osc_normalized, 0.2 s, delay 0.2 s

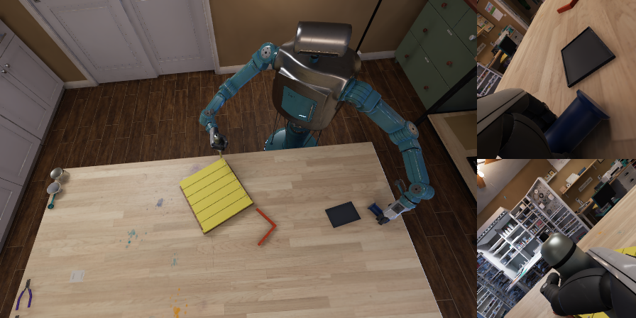R 597 -107 238, -21 98 -5, 98 21 -6, 0, tips 35 64 102, 20 38 68, 5 37 67. L 364 659 16, 3 8 -100, -97 24 -1, 29, tips 16 -26 124, 21 -69 125, 4 -71 126. Base. Camera 955 301 1157, -32 -32 -89, -62 78 -6

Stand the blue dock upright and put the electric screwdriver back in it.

[0.000, 0.000, 0.000, 0.000, 0.000, 0.000, 1.00, 0.000, 0.000, 0.000, 0.000, 0.000, 0.000, 0.000, 0.000, 0.000, -0.004, -0.005, 0.015, 0.036, -0.015, -0.012, 0.72, -0.008, -0.007, -0.005, 0.000, 0.000, 0.000, 0.000, 0.000, 0.000, 0.000, 0.000, 0.000]
